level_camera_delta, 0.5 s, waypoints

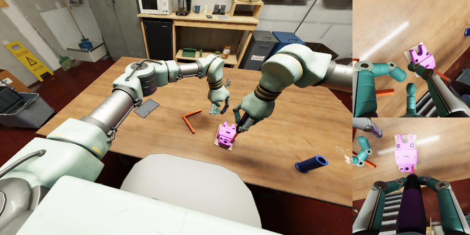R 261 380 272, 0 100 0, 55 0 -84, 22, tips 0 -17 146, 18 11 146, -16 8 145. L 232 453 404, 38 91 -20, 87 -42 -27, 10, tips 0 0 147, 16 -9 108, -16 -10 108. Base. Camera 564, 0 78 63, 100 0 0

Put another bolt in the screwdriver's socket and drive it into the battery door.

R500500501500500500485t500505498i491496496m507497497 L500500500500500500499t500501500i500500501m500500500 B500500500
